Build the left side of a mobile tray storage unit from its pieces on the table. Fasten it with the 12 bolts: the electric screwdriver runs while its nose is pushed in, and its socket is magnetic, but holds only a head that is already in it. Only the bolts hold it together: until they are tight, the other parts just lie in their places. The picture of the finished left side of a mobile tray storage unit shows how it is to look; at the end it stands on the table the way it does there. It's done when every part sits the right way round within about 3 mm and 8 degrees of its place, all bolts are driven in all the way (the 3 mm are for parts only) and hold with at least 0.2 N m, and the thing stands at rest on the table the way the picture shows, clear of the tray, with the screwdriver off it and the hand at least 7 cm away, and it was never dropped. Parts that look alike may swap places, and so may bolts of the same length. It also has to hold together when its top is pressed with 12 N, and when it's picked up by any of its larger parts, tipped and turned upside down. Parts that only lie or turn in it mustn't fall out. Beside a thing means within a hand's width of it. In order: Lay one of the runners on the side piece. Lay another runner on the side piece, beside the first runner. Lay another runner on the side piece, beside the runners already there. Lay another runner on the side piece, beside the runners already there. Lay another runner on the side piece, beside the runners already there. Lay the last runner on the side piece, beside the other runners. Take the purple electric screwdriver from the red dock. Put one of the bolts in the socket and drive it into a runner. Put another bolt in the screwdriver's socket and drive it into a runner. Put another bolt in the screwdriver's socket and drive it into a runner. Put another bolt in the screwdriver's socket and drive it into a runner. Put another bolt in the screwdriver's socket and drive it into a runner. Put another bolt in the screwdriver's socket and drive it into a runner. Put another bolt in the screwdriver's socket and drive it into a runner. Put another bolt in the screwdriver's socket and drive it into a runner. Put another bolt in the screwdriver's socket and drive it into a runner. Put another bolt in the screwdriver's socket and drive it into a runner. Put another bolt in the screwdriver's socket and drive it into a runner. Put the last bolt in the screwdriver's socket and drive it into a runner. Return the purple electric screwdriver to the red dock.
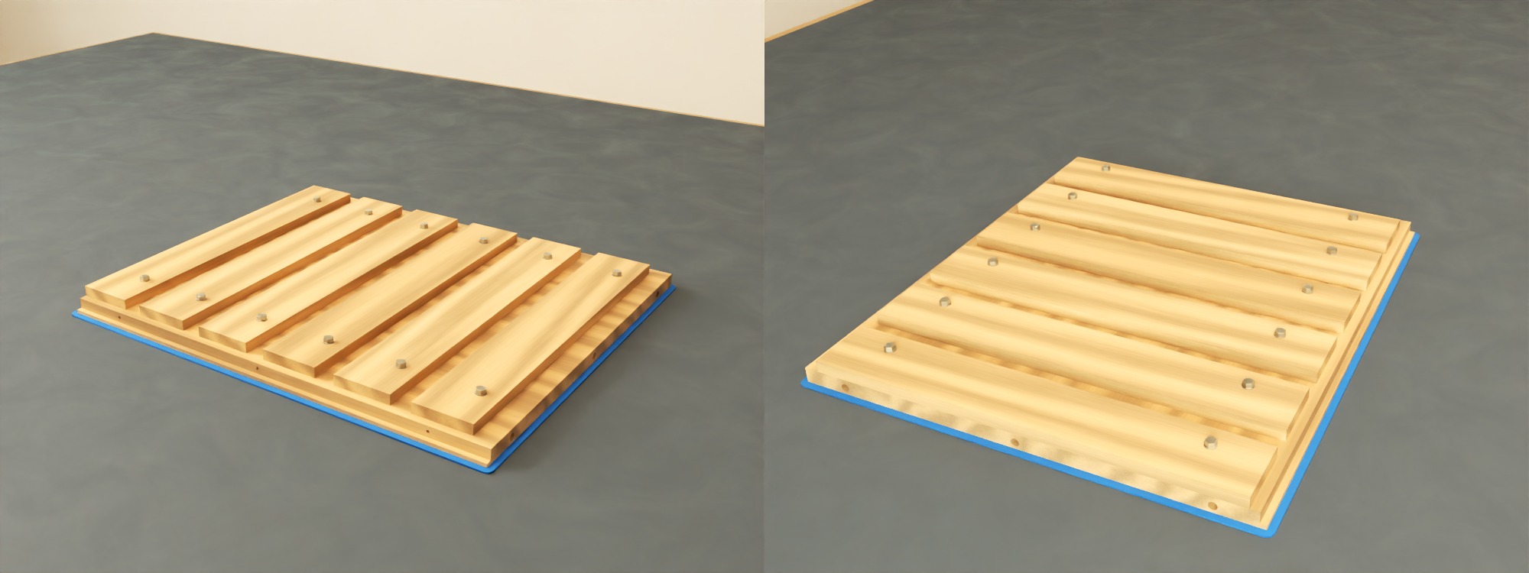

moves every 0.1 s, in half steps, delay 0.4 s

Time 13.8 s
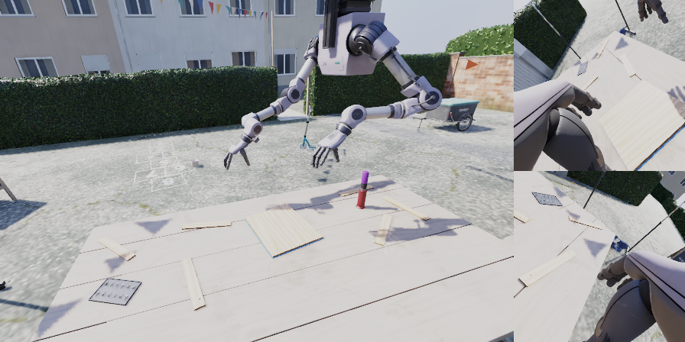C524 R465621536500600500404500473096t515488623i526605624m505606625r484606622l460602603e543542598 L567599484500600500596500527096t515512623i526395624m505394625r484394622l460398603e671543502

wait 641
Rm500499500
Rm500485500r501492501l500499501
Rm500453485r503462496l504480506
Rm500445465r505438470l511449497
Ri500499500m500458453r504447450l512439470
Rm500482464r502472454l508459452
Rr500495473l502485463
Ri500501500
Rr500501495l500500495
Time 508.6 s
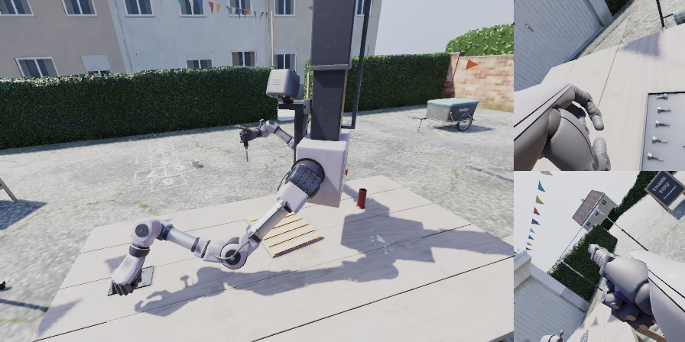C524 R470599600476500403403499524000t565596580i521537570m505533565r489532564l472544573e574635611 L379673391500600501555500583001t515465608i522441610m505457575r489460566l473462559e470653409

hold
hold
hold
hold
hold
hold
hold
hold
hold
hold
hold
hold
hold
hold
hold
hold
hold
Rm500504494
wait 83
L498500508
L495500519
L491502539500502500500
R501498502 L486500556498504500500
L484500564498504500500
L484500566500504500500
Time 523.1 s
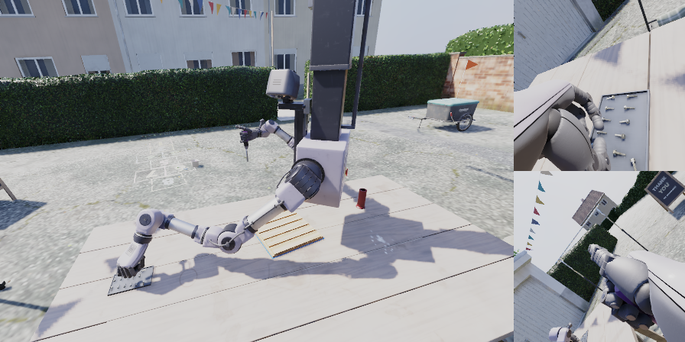C524 R470599600476500403403499524000t565596580i521537570m505533565r489532564l472544573e574635611 L370678412500600500561500579001t515465608i522441610m505457575r489460566l473462559e464650428

L500514500
L500510500
L500506502
hold
Lt500501500
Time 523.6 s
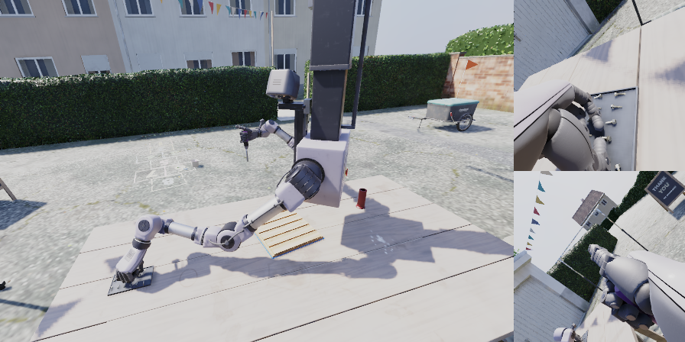C524 R470599600476500403403499524000t565596580i521537570m505533565r489532564l472544573e574635611 L368684412500600500562500578001t515465608i522441610m505457575r489460566l473462559e465651428

L500502500
hold
hold
hold
hold
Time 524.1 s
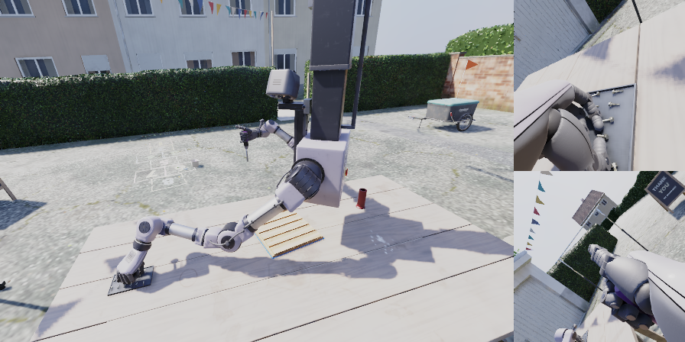C524 R470599600476500403403499524000t565596580i521537570m505533565r489532564l472544573e574635611 L368685412500600500562500578001t515465608i522441610m505457575r489460566l473462559e465651429

L500504500
hold
L500506500
hold
L502508500t500500501
Li500499501
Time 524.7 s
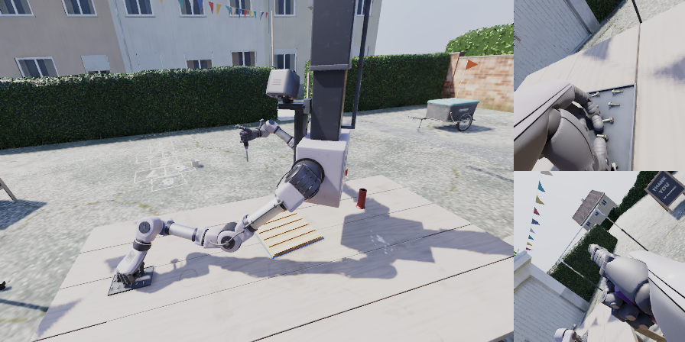C524 R470599600476500403403499524000t565596580i521537570m505533565r489532564l472544573e574635611 L368685412500600500562500578002t515466608i522442609m505457575r489460566l473462559e465651429

L502506500
Lt500499501i500501501
Lt500499500i500501500
Lt501497499i500503499m500500498r500500498l500500499
Lt501494498i500506497m500500497r500500497l500500497
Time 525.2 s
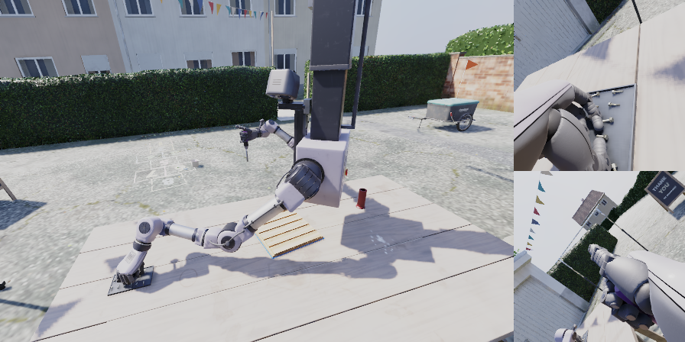C524 R470599600476500403403499524000t565596580i521537570m505533565r489532564l472544573e574635611 L368685412499600500562500578001t515466608i522442609m505457575r489460566l473462559e465651428

Lm500500497
Lm500500497r500500497
L500504502t500497500i500503500m500500497r500500497l500500498
Li500503499m500500497l500500498
L500506500m500500497r500500497l500500498
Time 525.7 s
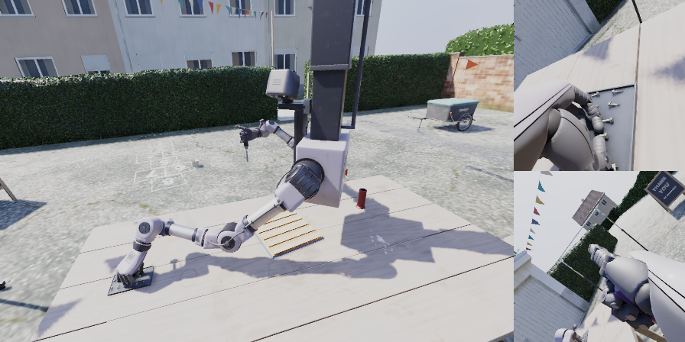C524 R470599600476500403403499524000t565596580i521537570m505533565r489532564l472544573e574635611 L368685412500600500562500578000t516461606i521447607m505457572r489460563l473462557e465651428

Lt501496499i500503499m500500497l500499498
Lm500500497r500499497l500499498
Lm500500497l500499498
Lm500500497r500499498l500499498
Lt501499500i500501499m500499499r500499499
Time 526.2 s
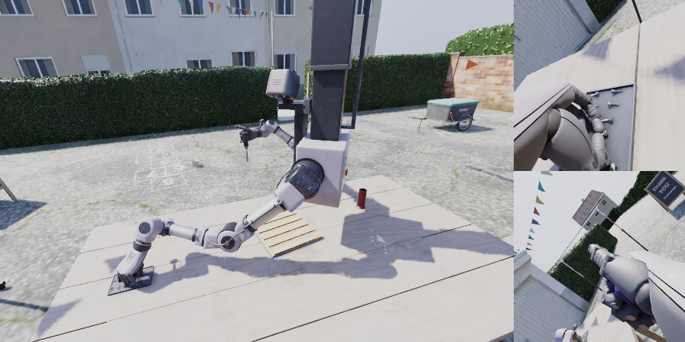C524 R470599600476500403403499524000t565596580i521537570m505533565r489532564l472544573e574635611 L368685412499600500562500578000t516460606i521448607m505456568r489460560l473462554e465651429

L502506500m500499501r500499501l500499500
L502502500r500500502l500500501
L502496500i500501500m500500502l500500502
L502492500
L500490502i500502499r500500501
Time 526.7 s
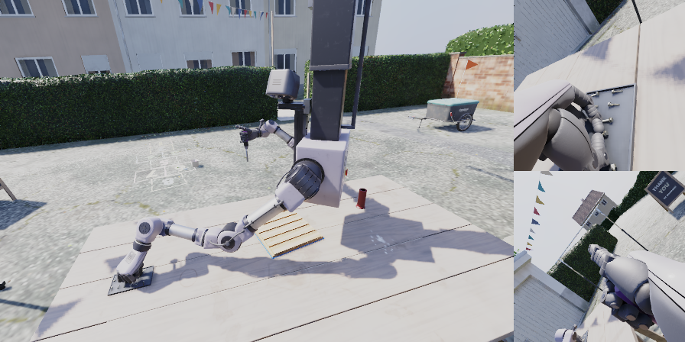C524 R470599600476500403403499524000t565596580i521537570m505533565r489532564l472544573e574635611 L368685412499600500562501578000t516460606i521448608m505456564r488458557l472461552e465651428

L500486502t500498500i500503499m500500501
L500482502t500497500
L500476500t500497499i500503498m500500499r500500499l500500499
L500474500t500496499i499504498
L498472500i500505497m500500498r500499498
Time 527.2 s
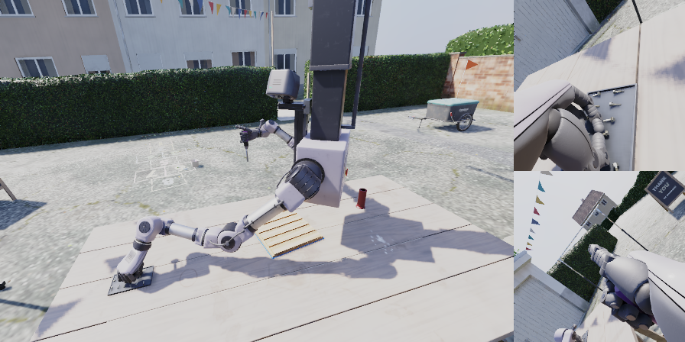C524 R470599600476500403403499524000t565596580i521537570m505533565r489532564l472544573e574635611 L368684412500600500562500578000t516460607i521448608m505456566r488458559l472461554e465651428

L500474500t501497499i500504498l500500499
L500478500t501498499i500503498
L500484500m500500501r500501501l500500501
Lm500500502
Lr500501502
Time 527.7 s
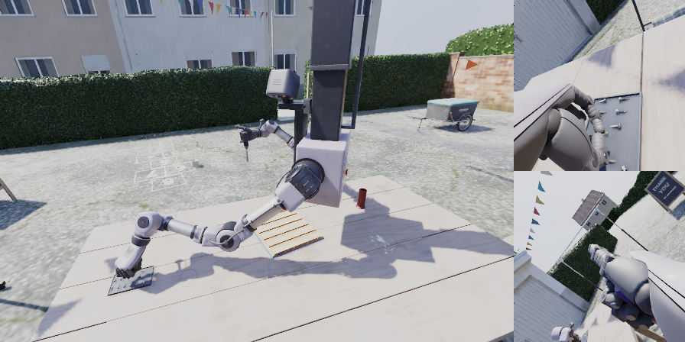C524 R470599600476500403403499524000t565596580i521537570m505533565r489532564l472544573e574635611 L368677412500600500562500578000t516459607i521448609m505456565r488458558l472461553e463649428

Li500504498
hold
hold
Lt501497499
hold
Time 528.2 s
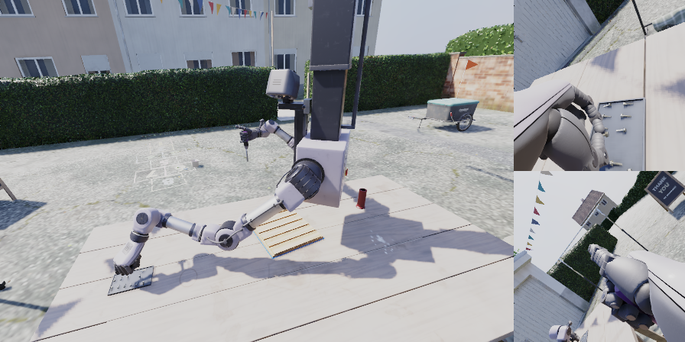C524 R470599600476500403403499524000t565596580i521537570m505533565r489532564l472544573e574635611 L368675412500600500562500578000t516459607i521448609m505456567r488459559l472461553e463649428

hold
hold
hold
hold
hold
hold
hold
hold
hold
hold
hold
hold
hold
hold
hold
hold
Li500504497
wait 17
Lt502498499
R500498500 L500498502
R496492501500502502500 L500492510504500501500
R489482503497502503500 L501486523508502502500
R480474505497502505500 L502476542515506506500
R474468506495502505500 L503466556521510507500
R468460506492502506500 L506456569527512509500
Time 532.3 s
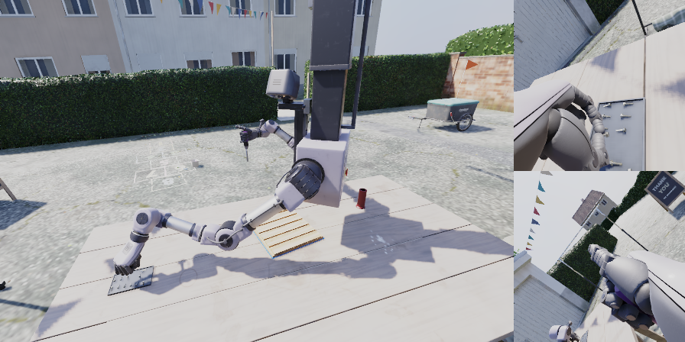C524 R470599600476500403403499524000t565596580i521537570m505533565r489532564l472544573e574635611 L368675412500600500562500578000t516460607i521448609m505456567r488459559l472461553e463649428

R462454503492502508500 L506450578531512508500
R456446504489502510500 L508446584535512509500
R452442503489502510500 L508448584535512509500
R451438496489500510500 L512450587535514509500
R453436491489500510500 L513450590537514507500
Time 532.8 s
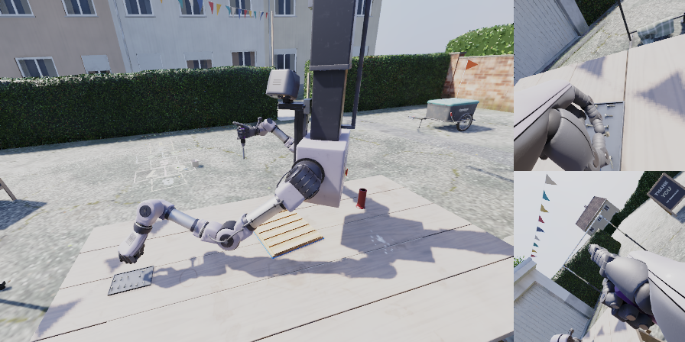C524 R464591602475493403403495526000t565596580i521537570m505533565r489532564l472544573e562636609 L370666426495598517568491573000t516460608i521448609m505456567r488459559l472461553e464650430

R452438486488500507500 L514450586537514507500
R450440484488498507500 L518452587535514507500
R449440481490496506500 L522454588535514507500
R451442480490496506500 L521454590536514505500
R455444473491496504500 L521452590536514503500
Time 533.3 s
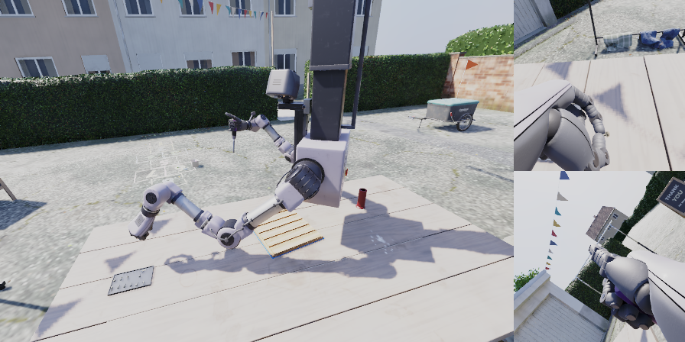C524 R452575601476482405404489526000t565596580i521537570m505533565r489532564l472544573e543634604 L373653449492588547577475559000t516460608i521448609m505456567r488459559l472461553e464650433

R456446462491496504500 L523448592538514503500
R459446459493494504500 L522448586538514503500
R459446459493494502500 L523448584536514503500
R461446458495494503500 L521448581536514503500
R462446454496492501500 L525448584538516503500
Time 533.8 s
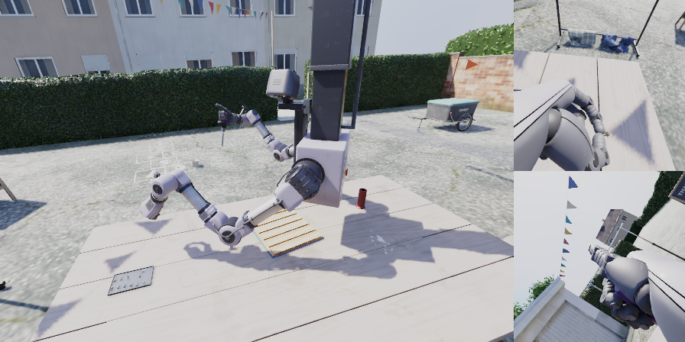C524 R438559594482471406404487523000t565596580i521537570m505533565r489532563l472544573e526627597 L379638476496566575585462537000t516460608i521448609m505456567r488459559l472461553e465651439

R465448450496492501500 L529450583539516501500
R468450447498492501500 L532452580537516499500
R471450443498492501500 L536452581537516499500
R472450440498492500500 L537448583539516499500
R475452440500492500500 L540446580539518499500
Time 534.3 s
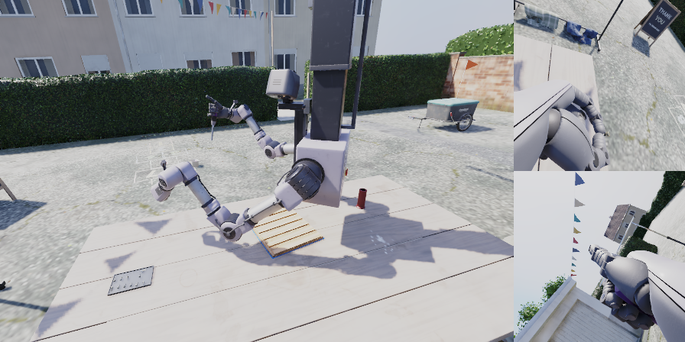C524 R429546584489466407403486517000t565596580i521537570m505533565r489531563l472544573e513617588 L386625496505541591589456515000t516460608i521448609m505456567r488459559l472461553e466651445

R478452437500492500500 L544446581540520497500
R481454436500492498500 L544446574538520497500
R482454432500492498500 L546446575538520497500t500497500
R485456435502492500500 L547446569538520497500
R489456436502492500500 L551446570540522495500
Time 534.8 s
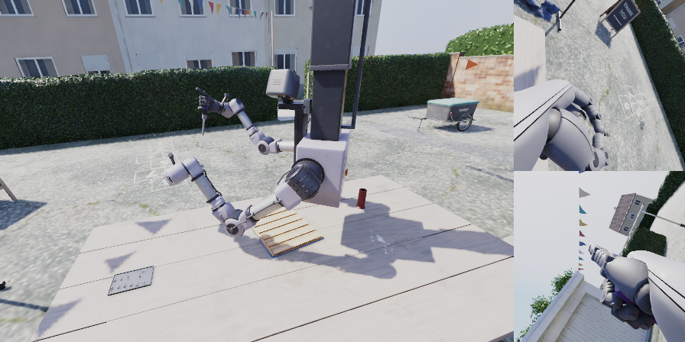C524 R422534569496464407402485510000t565596580i521537570m505533565r489531563l472544573e503607579 L397611517520509598588455486000t517460608i521448609m505456567r488459559l472461553e470652454

R492462440502494499500 L550446566538522495500
R493464443502494499500 L552446564539524493500
R494470449504494499500 L548448555536522494500
R495476460504496499500 L541456545530518495500
R497482468502498499500 L529466534521514497500
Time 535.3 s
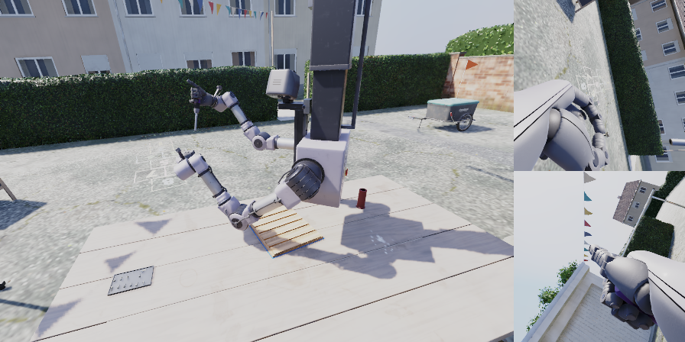C524 R418522552503464407401485502000t565596580i521537570m505533565r489531563l472544573e498598569 L410595535537475589581461456000t516459608i521448609m505456567r488459559l472461553e475652465

R499486477 L520478521513510499500
R499490487500498500500 L508490508506506499500
hold
hold
hold
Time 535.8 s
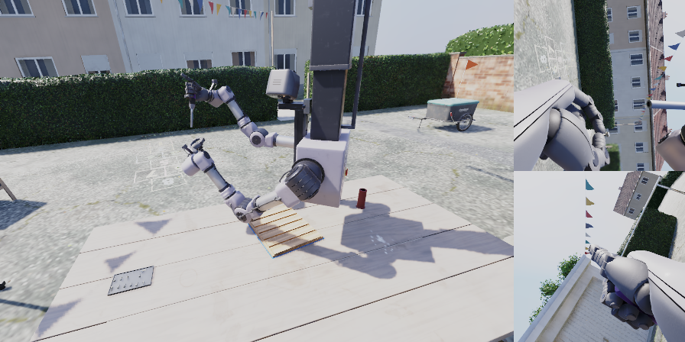C524 R417516541507466406401487498000t565596580i521537570m505533565r489531563l472544573e496592564 L421583547549452573570472434000t516459608i521448609m505456567r488459559l472461553e478650473

hold
R500500500 B499498503
B494490515
B488477532
L504500501 B481463549
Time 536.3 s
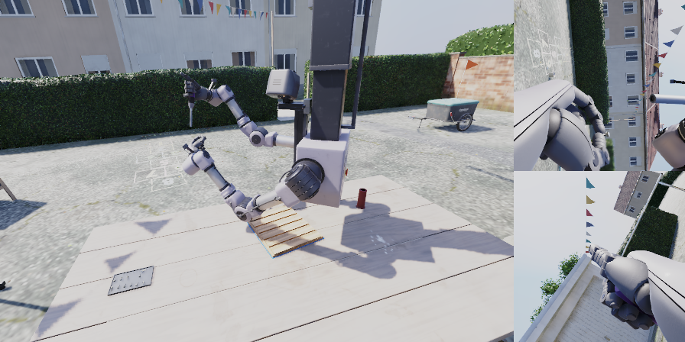C524 R416516540507466406401487497000t565596580i521537570m505533565r489531563l472544573e495591564 L422582547550450571569473433000t516459608i521448609m505456567r488459559l472461553e478650473

B477454560
B475451566
B476452565
B479458557
B484468543
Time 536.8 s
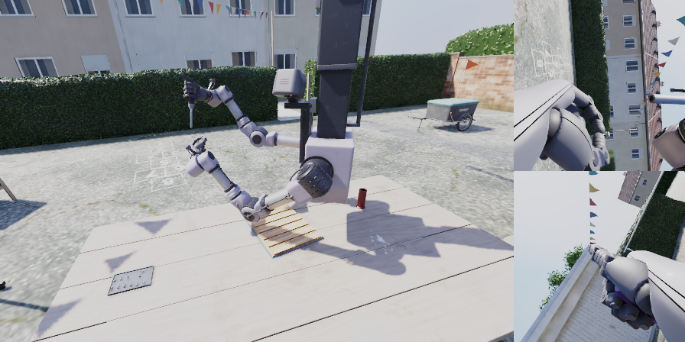C524 R421516531519466408402487484000t565596580i521537570m505533565r489531563l472544573e497591564 L426582538541451577577473442000t516459608i521448609m505456567r488459559l472461553e491650472

B491482525
B495492513
B491492516
B481482532
B470470550
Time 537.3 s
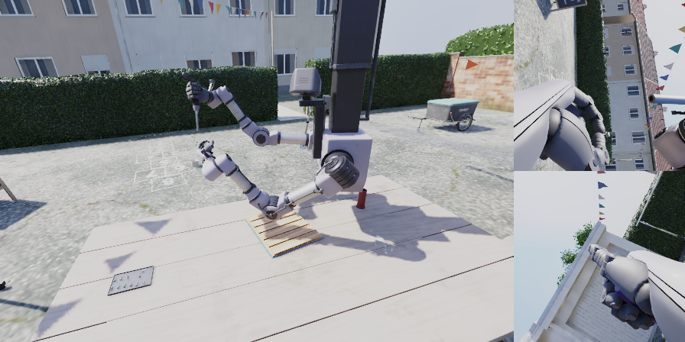C524 R430516519536466413407487467000t565596580i521537570m505533565r489531563l472544573e498592565 L434582528526450583586473457000t516459608i521448609m505456567r488459559l472461553e509650474

B464462561
B461459566
B463461564
Ri500502495 B467466557
B475474543
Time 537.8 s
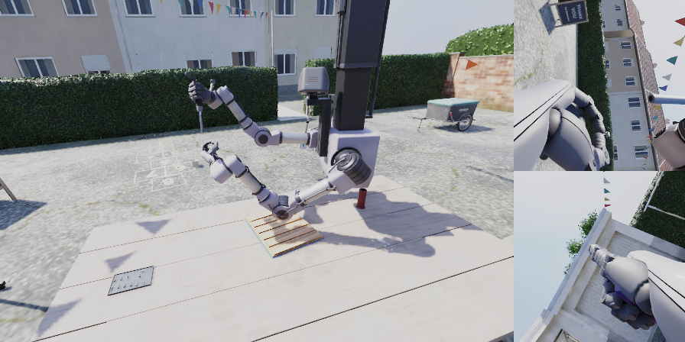C524 R444516507549466420413487453000t565596580i521537570m505533565r489531563l472544573e503591563 L446582515513451586592473471000t516459608i521448609m505456567r488459559l472461553e526650474

B486486524
B492494512
B488494517
B475488534
B462480552
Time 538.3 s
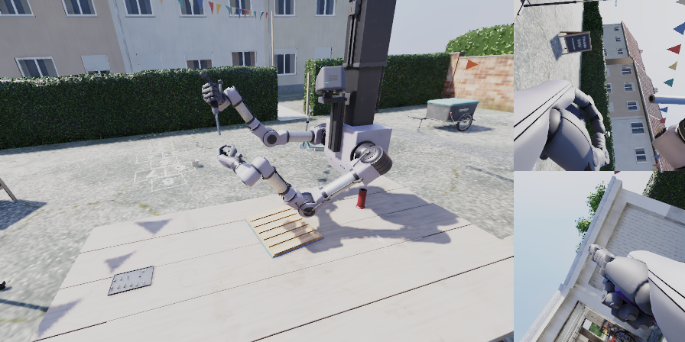C524 R459516497561466428421487440000t565596580i521537569m505533565r489531563l472543573e509592562 L460582506499450587595473485000t516459608i521448609m505456567r488459559l472461553e548650478

B453475562
B450473567
B453474564
B460478555
Rr500502496 B471484539
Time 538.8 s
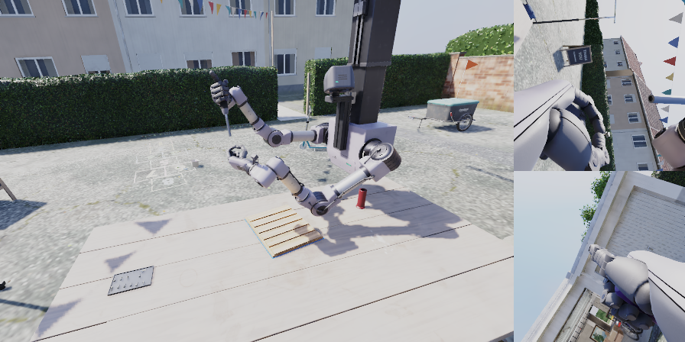C524 R477516486570466437430487430000t565596580i521537569m505533565r489531563l472543573e518591558 L476582495488451586596473498000t516459608i521448609m505456567r488459559l472461553e568650480

B485492520
B492497512
B485498520
B470496538
B456493554
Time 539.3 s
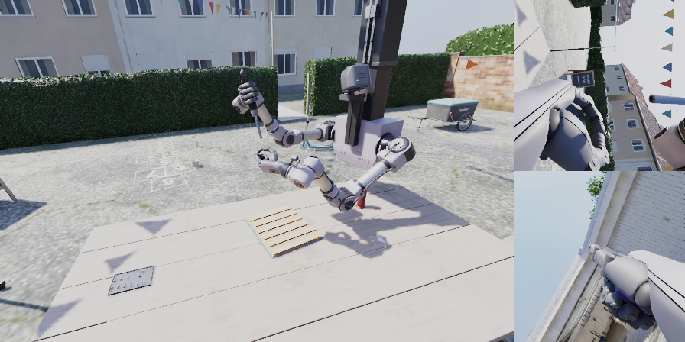C524 R502516478579466450443487419000t565596580i521537569m505533565r489531563l472543573e530592555 L500582487473451583595473515000t516459608i521448609m505456567r488459559l472461553e592650487

B447490563
B444489567
B449490562
Lt501498499 B458492552
B471495536
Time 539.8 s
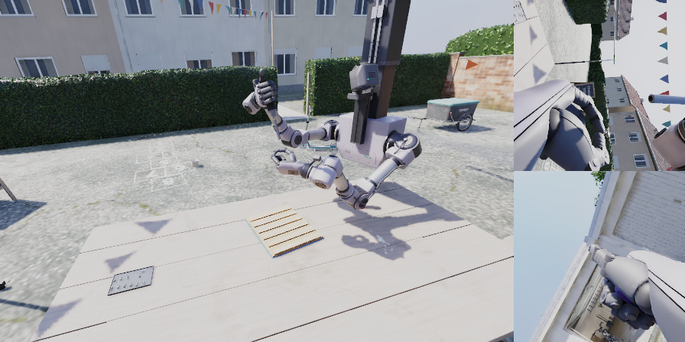C524 R527516469586466462455487412000t565596580i521537569m505533565r489531563l472543573e545591550 L524582478462451578592473528000t516459608i521448609m505456567r488459559l472461553e616650492

B486498518
hold
hold
hold
hold
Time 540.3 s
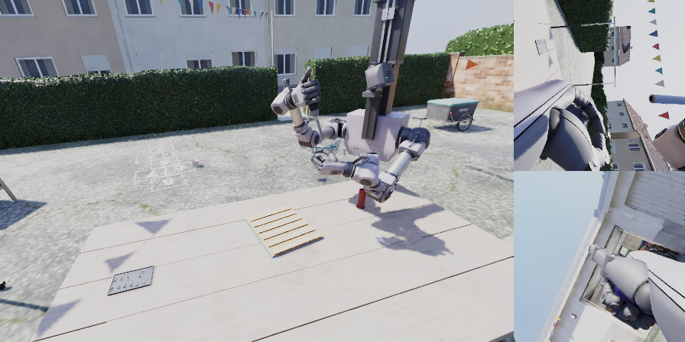C524 R558516466591466476470487405000t565596580i521537569m505533565r489531563l472543573e562592548 L553582474449451571586473543000t516459608i521448609m505456567r488459559l472461553e641650502

hold
hold
Li500504497
hold
hold
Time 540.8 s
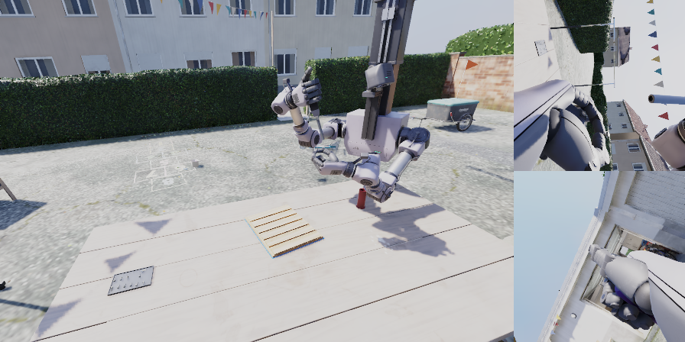C524 R557516466591466476470487406000t565596580i521537569m505533565r489531563l472543573e561592548 L552582473450451571587473542000t516459608i521448609m505456567r488459559l472461553e641650501

hold
hold
hold
hold
R500506500 L500506500
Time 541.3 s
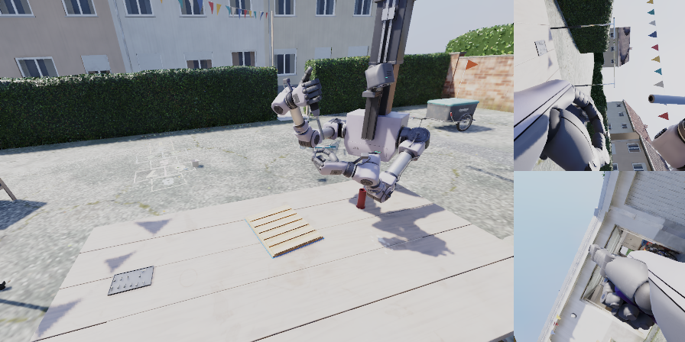C524 R557516466591466476470487406000t565596580i521537569m505533565r489531563l472543573e561592548 L552582473450451571587473542000t516459608i521448609m505456567r488459559l472461553e641650501

R500518502 L500518500
R500538500 L502538500
R502558500 L501558502
R504580501 L501580502
R503594503 L501596502
R501602502 L502606500
R499604504 L498606500
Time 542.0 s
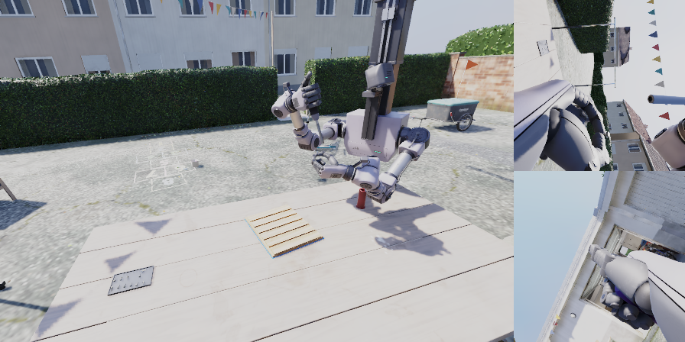C524 R557525466591466475469487406000t565596580i521537569m505533565r489531563l472543573e561599548 L552591474450451571587473542000t516459608i521448609m505456567r488459559l472461553e643653503

R500604502 L498606500
R500606498 L500606498
R502596499 L502596499
R502584499 L500584498
R502560499 L500562500
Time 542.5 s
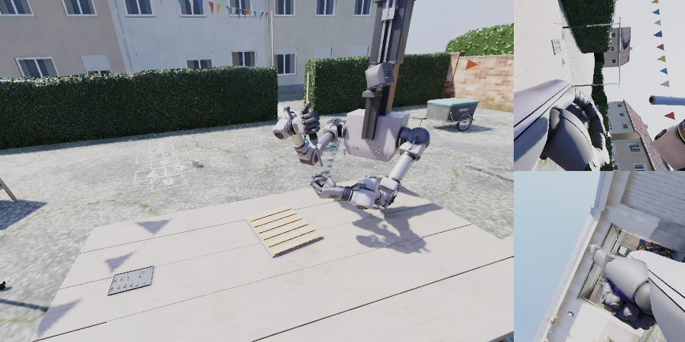C524 R557552466591466475469487406000t565596580i521537569m505533565r489531563l472543573e564622550 L552618474450450571587474542000t516459608i521448609m505456567r488459559l472461553e651662508

R502542499 L500542498
R502520500 L502522499
R500508500
hold
L498498500
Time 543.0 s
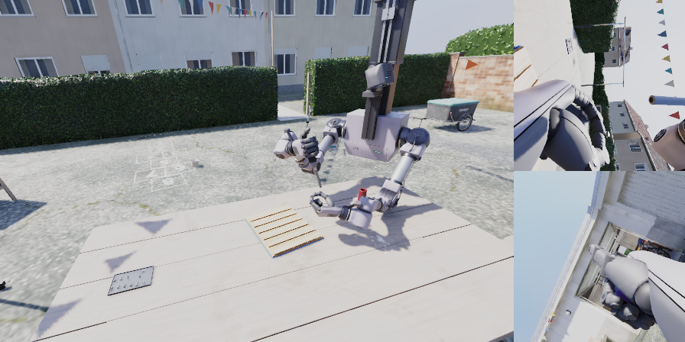C524 R558569466591466476470487406000t565596580i521537569m505533565r489531563l472543573e567634554 L553635473450450571587473542000t516459608i521448609m505456567r488459559l472461553e656666508

hold
hold
hold
hold
hold
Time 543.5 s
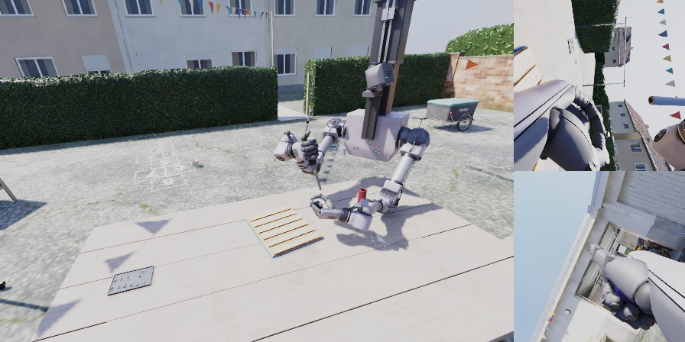C524 R558569466591466476470487406000t565596580i521537569m505533565r489531563l472543573e567635554 L553636473450451571587473542000t516459608i521448609m505456567r488459559l472461553e656666508

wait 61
Lt500498499
hold
hold
hold
Lt501498500
hold
hold
hold
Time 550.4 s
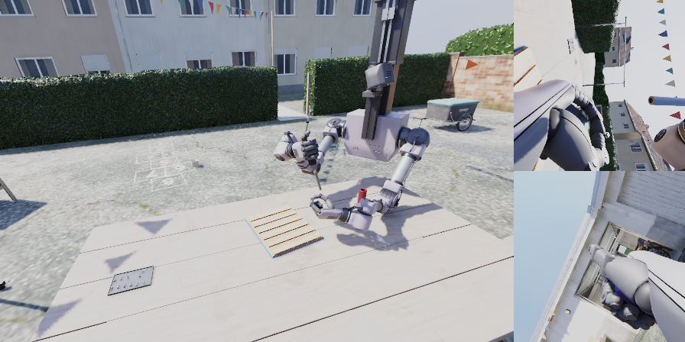C524 R558569466591466476470487406000t565596580i521537569m505533565r489531563l472543573e567635554 L553636473450451571587473542000t516459607i521449608m505456567r488459559l472461553e656666508

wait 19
R504502501500498502500 L502502500498500500500
R510508502501496504500 L505508503495502497500
R517520506504494507500 L511518505491504494500
R530534513505492512500 L515528506488506491500
R540546520506488516500 L519538505484508488500
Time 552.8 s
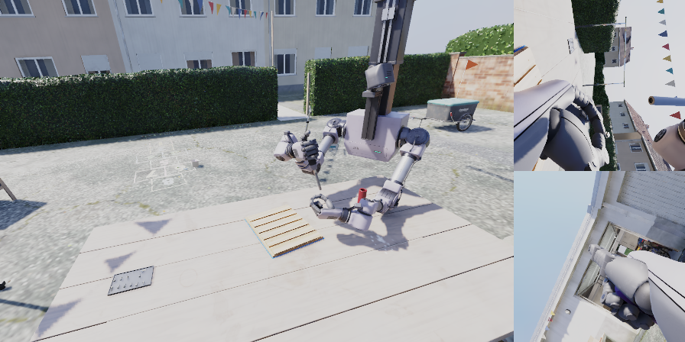C524 R558569466591466476470487406000t565596580i521537569m505533565r489531563l472543573e567635554 L553636473450451571587473542000t516459608i521448609m505456567r488459559l472461553e656666508

R552558525509484521500 L523544506481510485500
R559564527511480523500 L527548507480512483500
R563568528510480525500 L531552510476514480500
R559566527511482523500 L530552511476514480500
R552560525510484519500 L524544510480512483500
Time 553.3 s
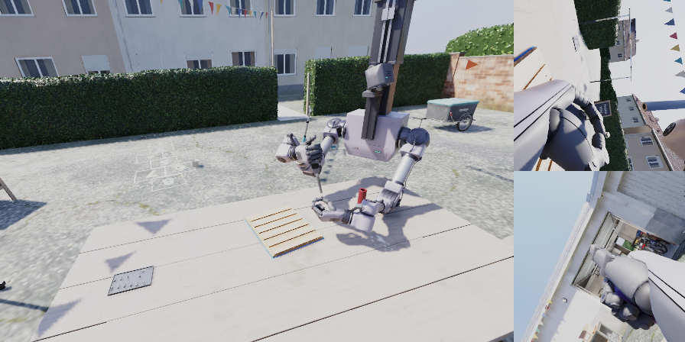C524 R567580470596477483480489403000t565596580i521537569m505533565r489531563l472543573e571640555 L557644475450464579586471541000t516459608i521448609m505456567r488459559l472461553e659667507

R540556520506486516500 L518534509483508486500
R524546512503490513500 L513522507486506490500
R513534505502494509500 L509514506489506493500
R503520503 L505504503
R500510500 L502500500497502497500
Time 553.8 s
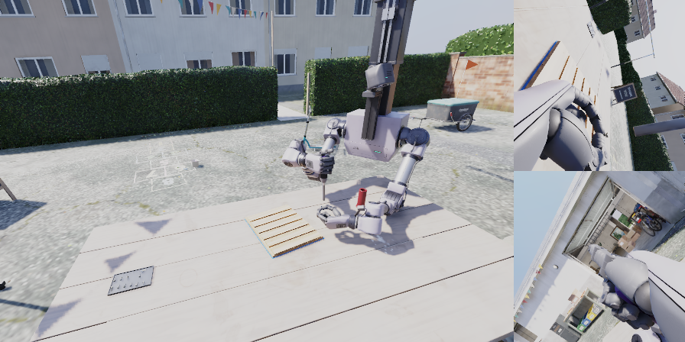C524 R580596477600494495494496400000t565596580i521537569m505533565r489531563l472543573e578648556 L564656478455486588586465538000t516459608i521448609m505456567r488459559l472461553e662668506

R498504500
L500498500
hold
R500498500
hold
